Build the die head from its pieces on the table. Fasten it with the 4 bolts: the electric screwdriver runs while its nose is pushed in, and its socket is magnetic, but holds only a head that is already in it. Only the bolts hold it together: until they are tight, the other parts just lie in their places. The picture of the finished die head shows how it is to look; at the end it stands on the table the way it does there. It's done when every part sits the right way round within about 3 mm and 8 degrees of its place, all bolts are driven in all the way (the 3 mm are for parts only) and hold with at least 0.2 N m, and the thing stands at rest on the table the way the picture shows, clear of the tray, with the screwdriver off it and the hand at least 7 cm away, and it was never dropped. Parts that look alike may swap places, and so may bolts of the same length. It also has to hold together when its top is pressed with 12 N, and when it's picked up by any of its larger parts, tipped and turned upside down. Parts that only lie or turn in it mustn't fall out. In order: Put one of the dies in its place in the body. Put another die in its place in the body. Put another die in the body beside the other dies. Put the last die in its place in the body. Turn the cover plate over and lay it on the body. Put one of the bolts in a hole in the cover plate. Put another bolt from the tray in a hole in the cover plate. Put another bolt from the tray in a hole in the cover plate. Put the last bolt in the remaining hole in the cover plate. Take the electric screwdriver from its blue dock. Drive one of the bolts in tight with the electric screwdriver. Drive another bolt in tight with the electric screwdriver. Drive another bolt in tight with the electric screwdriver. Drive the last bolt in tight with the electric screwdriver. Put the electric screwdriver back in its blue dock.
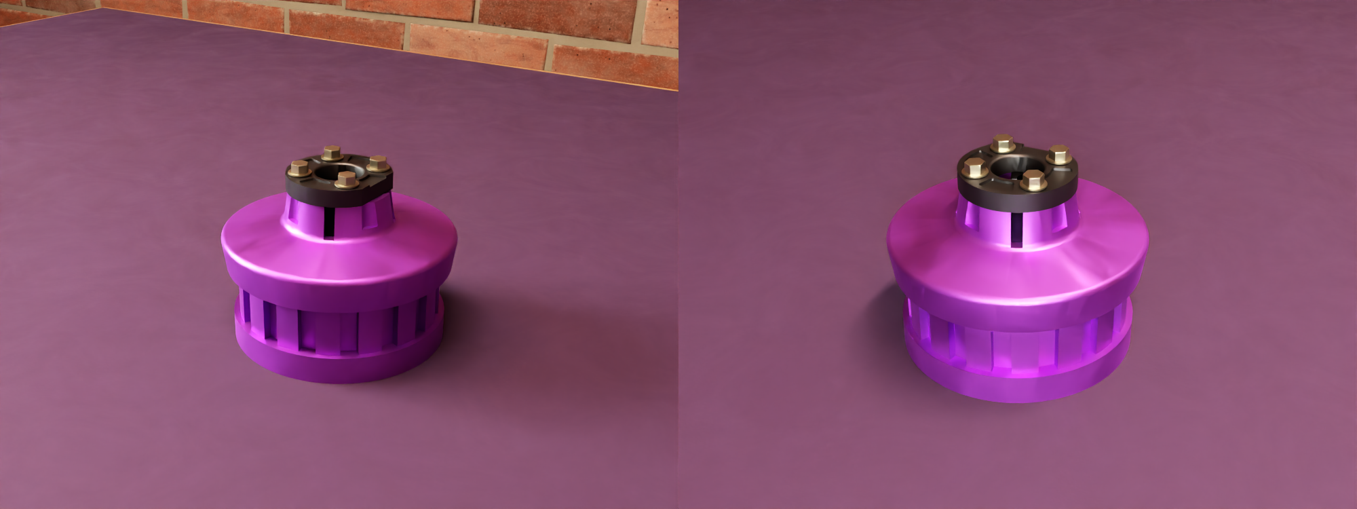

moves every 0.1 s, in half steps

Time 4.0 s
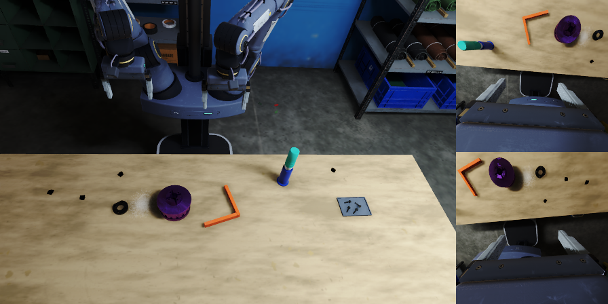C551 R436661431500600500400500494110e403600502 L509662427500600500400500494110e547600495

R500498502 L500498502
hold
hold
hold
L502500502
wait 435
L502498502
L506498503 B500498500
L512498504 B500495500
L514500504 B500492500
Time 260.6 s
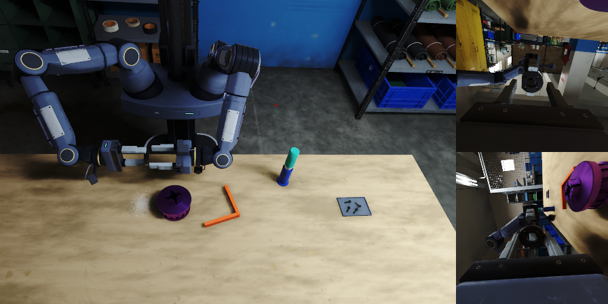C551 R449700404600501506499600500052e353658456 L451700404400501494506500400062e522635450

L484498501500502500500
L486498502
L490498500
L496500501
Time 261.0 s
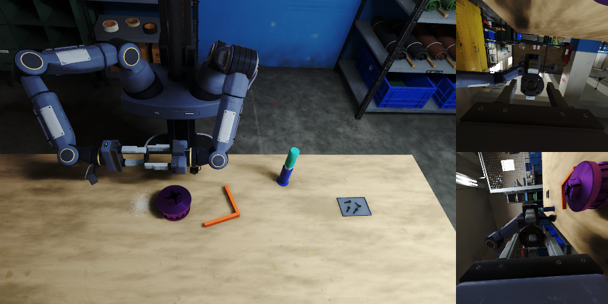C551 R449700404600501506499600500052e353658456 L448700403400501495505500400062e520635449

L500500502
hold
L502498502500500500479
hold
hold
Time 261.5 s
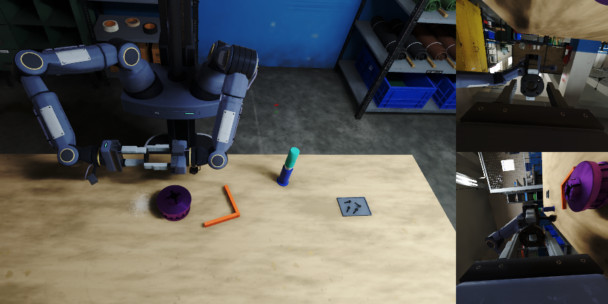C551 R449700404600501506499600500052e353658456 L448700403400501495505500400062e520635449

hold
hold
hold
hold
L500498502500500500492
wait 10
R502498502500500500516
hold
hold
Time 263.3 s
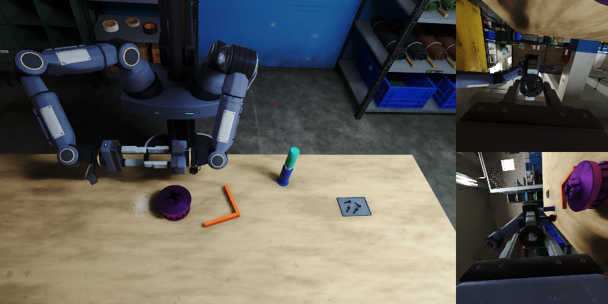C551 R449700404600500506500600500052e353658456 L448700403400501495505500400048e520635449

hold
hold
L502498502
R500500502
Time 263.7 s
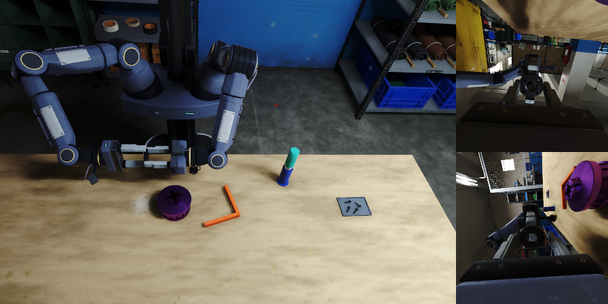C551 R449700404600500506500600500068e353658456 L447700403400501495505500400048e520635449

R489498502
R476498500 L504498503
R453496501500500502500 L512498502
R437500500499500508500 L522498502499500496500
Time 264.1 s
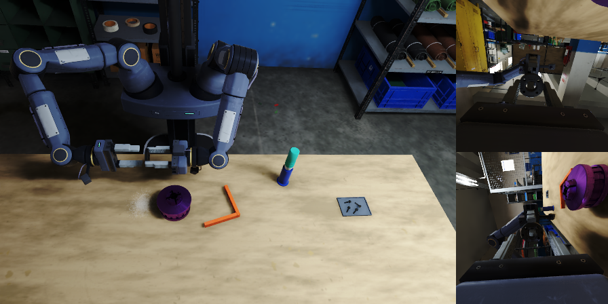C551 R442700404600501506499600500068e352657457 L449700403400501495505500400048e521635449

R426506506499500520500 L533500497500500486500
R429512513499500534500 L537504494500500476500e493468517
R442518523498500552500 L537506486500500460500
R455522529495498566500 L531510481501500445500
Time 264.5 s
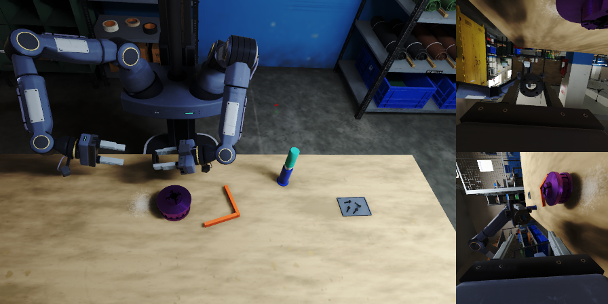C551 R428703406595529505471596499068e351645464 L456701401403523495505499400048e520629453

R464524535494498576500 L526510474500502435500
R466526535495500580500 L523512471499502431500
R464524535495500582500 L523512469499502429500
R462520534495500580500 L525514470499502429500e411484524
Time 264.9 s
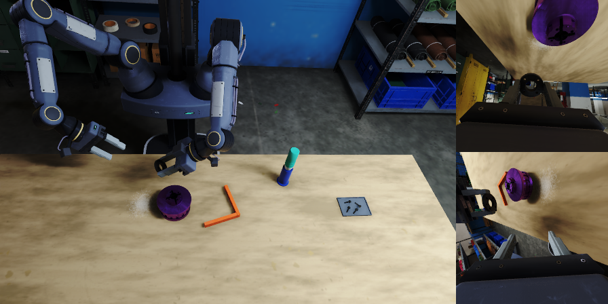C551 R421708413566575504425566495068e363622473 L461704395425566496503497400048e508620460

R460518534495500580500 L525512470502502427500
R458516534495500580500 L525508470502504427500
R461510530496500572500 L529504470501504429500
R468506525496500560500 L531506471501504431500
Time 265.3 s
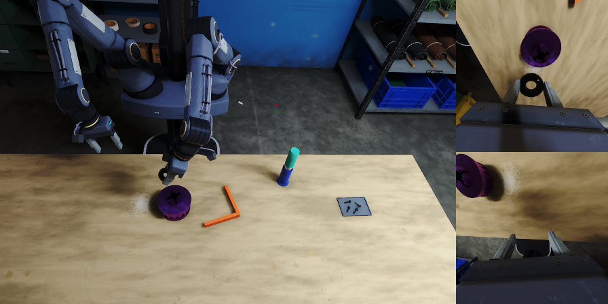C551 R412711419519598501402519494068e378609479 L467706388466594498499498400048e490621462

R477502519497500546500 L526512474502502438500
R486502514499500530500 L524520479502502448500
R492500509499500516500 L516528486502502464500
L511530494501502480500
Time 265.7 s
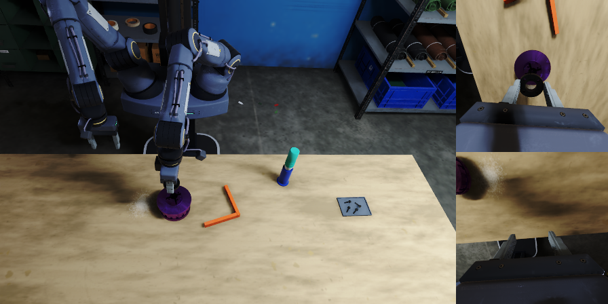C551 R409711421500600499400500494068e383606480 L471710384498600500497500400048e477631460

L506526499502500490500
L504522503501500496500
hold
hold
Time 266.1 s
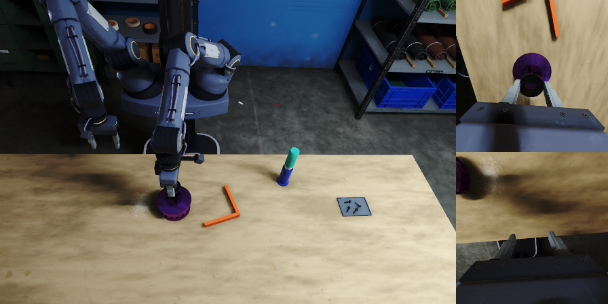C551 R409711421500600499400500494068e383606480 L471714383501600500497500400048e475633459

hold
hold
hold
L502500502
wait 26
L502502502
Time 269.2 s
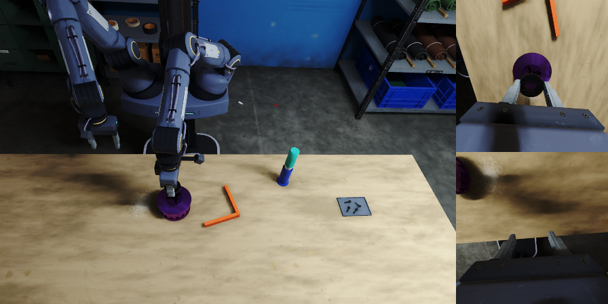C551 R409711421500600499400500494068e383606480 L471714383500600500497500400048e475633459

L502508502
L502518500
L500526500
L500532498
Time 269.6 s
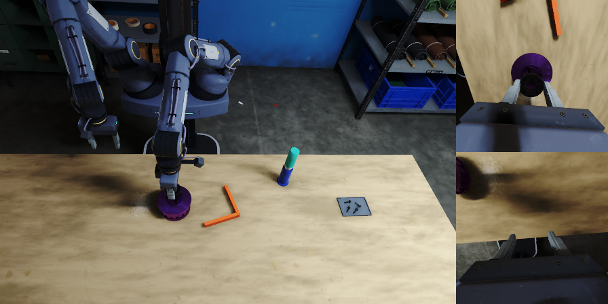C551 R409711421500600499400500494068e383606480 L471718383500600500497500400048e475635458

L502536498500500498500
L504532501
L504522501
L504512503
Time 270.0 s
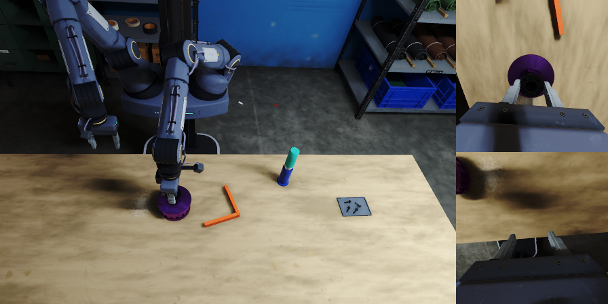C551 R409711421500600499400500494068e383606480 L471725383501600501497501400048e474638456

L504510503
L502506502
L502504502
L500502502
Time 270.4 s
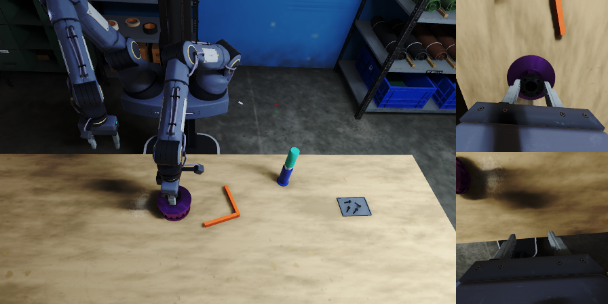C551 R409711421500600499400500494068e383606480 L471726383501600501497501400048e474639456

L501502504
L502502502e494506501
hold
hold
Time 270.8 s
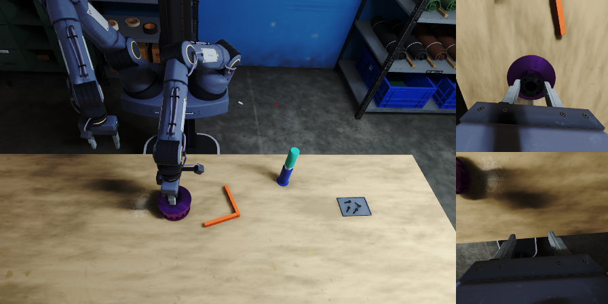C551 R409711421500600499400500494068e383606480 L471726383501600501497501400048e473639456

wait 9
L502502500500500500516
hold
hold
hold
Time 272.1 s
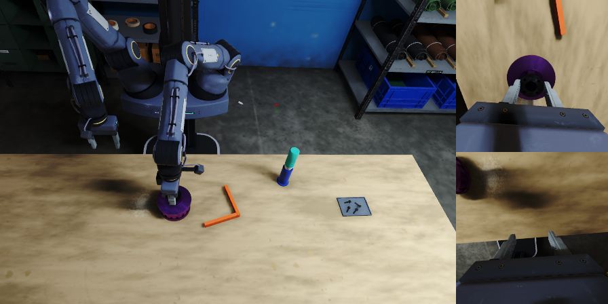C551 R409711421500600499400500494068e383606480 L471726383501600501497501400053e473640456

L502502502
hold
hold
L502490502
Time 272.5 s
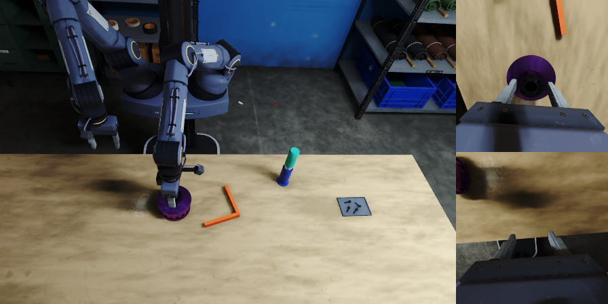C551 R409711421500600499400500494068e383606480 L471727383501600501497501400064e473640456

L502482502
L504470501
L504462501
L504456503
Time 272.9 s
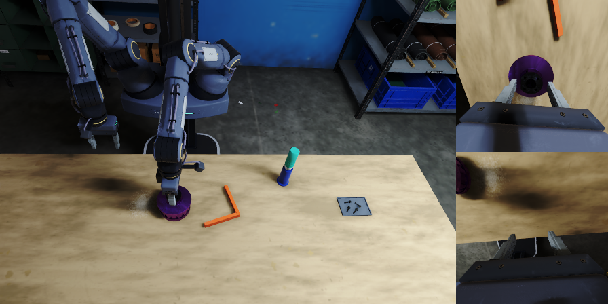C551 R409711421500600499400500494068e383606480 L472722383501600501497501400064e474637457

L501458504
L502466502
L502478502
L502488502
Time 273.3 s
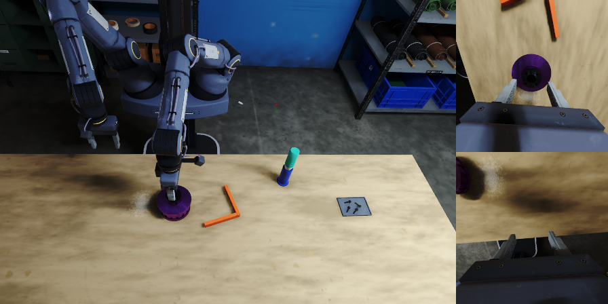C551 R409711421500600499400500494068e383606480 L472715383501600501497501400064e475635458

L502494502
hold
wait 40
L502496502
L500492502
